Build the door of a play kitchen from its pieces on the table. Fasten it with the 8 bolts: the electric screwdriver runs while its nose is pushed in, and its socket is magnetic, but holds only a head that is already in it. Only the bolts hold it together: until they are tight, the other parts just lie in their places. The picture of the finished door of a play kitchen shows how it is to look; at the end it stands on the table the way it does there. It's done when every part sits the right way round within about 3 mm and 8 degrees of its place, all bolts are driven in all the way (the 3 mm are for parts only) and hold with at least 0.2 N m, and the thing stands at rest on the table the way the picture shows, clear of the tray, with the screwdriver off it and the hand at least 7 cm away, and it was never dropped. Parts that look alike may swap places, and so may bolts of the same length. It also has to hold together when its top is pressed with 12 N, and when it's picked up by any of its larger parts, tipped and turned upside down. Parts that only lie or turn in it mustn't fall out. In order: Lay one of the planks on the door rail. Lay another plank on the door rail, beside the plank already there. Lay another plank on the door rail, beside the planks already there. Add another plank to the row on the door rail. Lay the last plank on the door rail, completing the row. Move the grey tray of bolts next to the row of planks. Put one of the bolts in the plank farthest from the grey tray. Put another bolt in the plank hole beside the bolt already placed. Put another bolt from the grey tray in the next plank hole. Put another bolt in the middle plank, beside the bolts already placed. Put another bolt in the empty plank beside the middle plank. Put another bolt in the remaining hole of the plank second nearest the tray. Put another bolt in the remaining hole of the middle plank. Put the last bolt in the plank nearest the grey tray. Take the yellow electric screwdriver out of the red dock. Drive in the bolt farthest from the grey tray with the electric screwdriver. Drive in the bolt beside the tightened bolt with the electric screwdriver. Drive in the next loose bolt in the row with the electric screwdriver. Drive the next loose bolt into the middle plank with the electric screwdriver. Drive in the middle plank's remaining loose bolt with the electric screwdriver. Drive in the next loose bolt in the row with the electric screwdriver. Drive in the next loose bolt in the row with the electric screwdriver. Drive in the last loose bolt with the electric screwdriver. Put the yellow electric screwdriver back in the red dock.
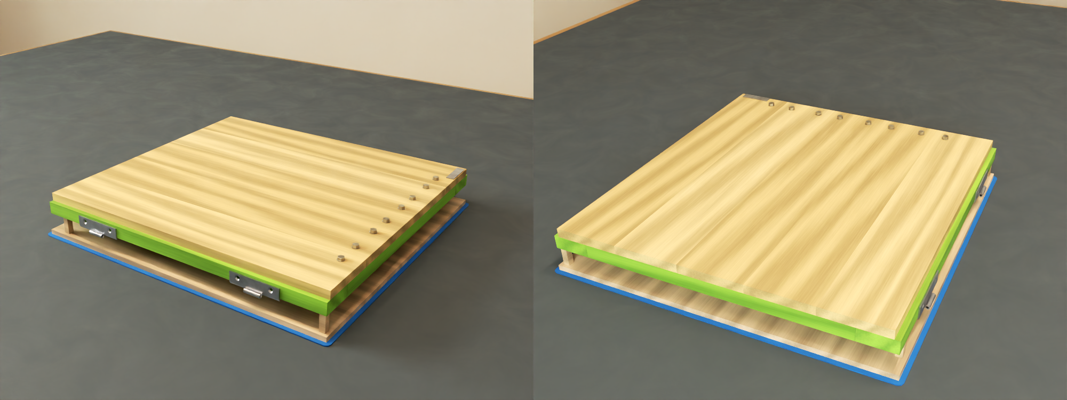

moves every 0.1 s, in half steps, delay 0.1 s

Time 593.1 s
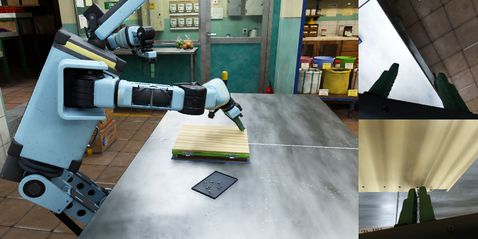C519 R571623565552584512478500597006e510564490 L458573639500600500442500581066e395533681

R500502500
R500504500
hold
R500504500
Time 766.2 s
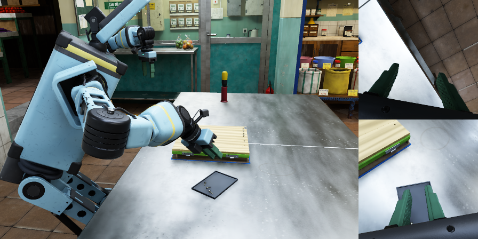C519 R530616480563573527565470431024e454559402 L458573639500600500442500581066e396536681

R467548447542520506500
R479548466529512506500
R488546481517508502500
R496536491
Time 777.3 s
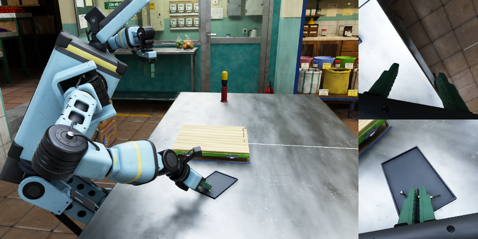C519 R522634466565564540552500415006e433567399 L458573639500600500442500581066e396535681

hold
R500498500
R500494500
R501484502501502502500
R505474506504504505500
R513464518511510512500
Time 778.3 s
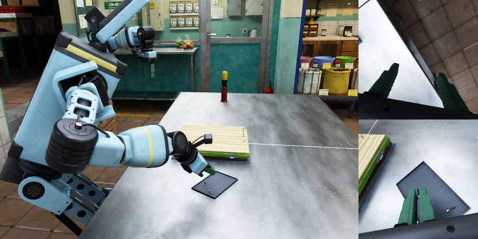C519 R528622474559569542536524410006e440563399 L458573639500600500442499581066e396535681

R539466555534536542500
R538472557531536541500
R542470559531538541500
R541480557528540544500
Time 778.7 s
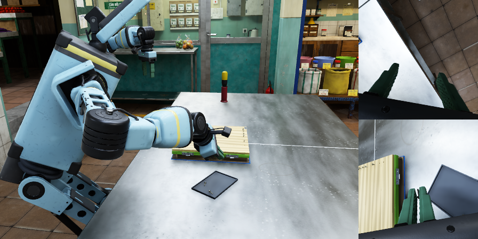C519 R536615487548575546499553415006e458558403 L458573639500600500442499581066e396535681

R542482556528540544500
R539486555525540544500e571478544
R539490555524540545500
R538494554521540544500
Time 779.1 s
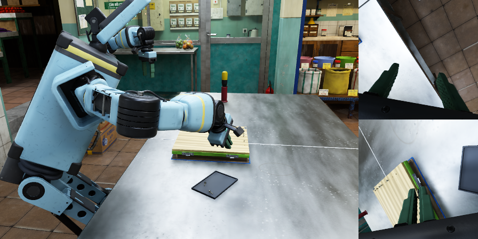C519 R545612499536580549455560434006e476551413 L458574639500600500442499581066e396536681

R539496555519542546500
R539504555518542547500
R541506557515544546500
R539510555512544546500
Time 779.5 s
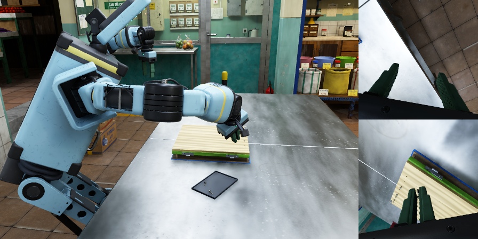C519 R554611511522583551419545462006e490547426 L458573639500600501442499581066e396536681

R539516555511544544500
R536524551510540543500
R532528546507538540500
R527530535504530532500
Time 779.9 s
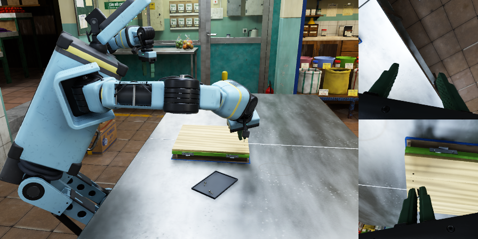C519 R562616523510585552401515494006e501548442 L458573639500600501442499581066e396536681

R519530526503520520500
R510524513503512510500
R502518503
R502510499
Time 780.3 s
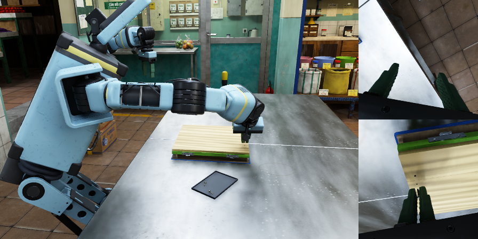C519 R565621528505585553400501508006e506552451 L458573639500600500442499581066e396536681

hold
R500500500498500501500
hold
hold
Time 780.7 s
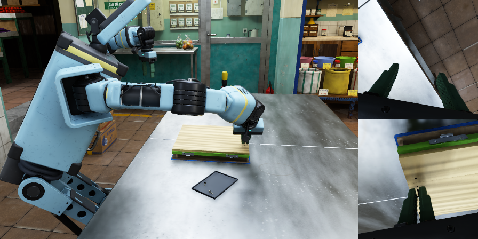C519 R565622528505585552400500508006e506553452 L458573639500600500442500581066e396536681

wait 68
R501502502
R500506503
R498506501
R500506500
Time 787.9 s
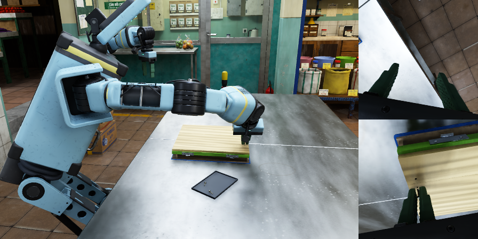C519 R565623528505585552400500508006e506553452 L458573639500600500442500581066e396536681

R502504499
R500504500
R500504500
hold
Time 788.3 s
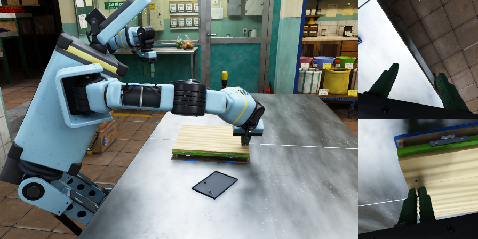C519 R565624528505585552400500508006e506554452 L458573639500600500442500581066e396536681

R500502500
R500504500
hold
hold
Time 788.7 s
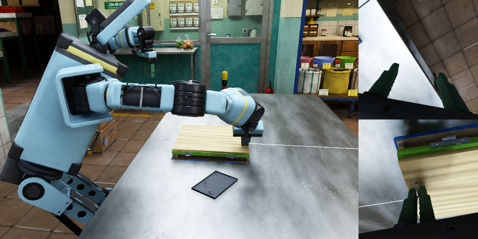C519 R565625528505585552400500508006e506554452 L458573639500600500442500581066e396536681

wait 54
R500502500500500500514
R500502500500500500507
R500500500
hold
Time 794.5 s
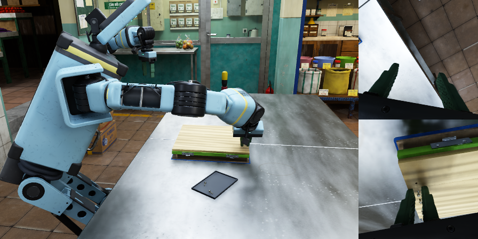C519 R565625528505585552400500508013e507554452 L458573639500600500442500581066e396536681

hold
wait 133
R500498500
R500494500
R500488500
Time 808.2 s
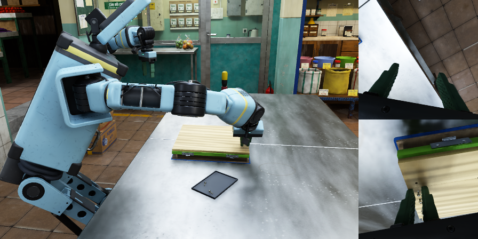C519 R565625528505585552400500508013e506554452 L458573639500600500442500581066e396536681

R500482500
R501478502
R500474500
R500478500
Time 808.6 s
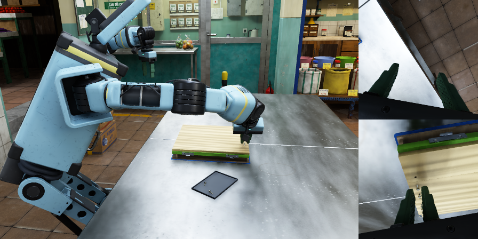C519 R565621528505585552400501508013e506552452 L458573639500600500442500581066e396536681

R500484500
R500492500
hold
R500500500
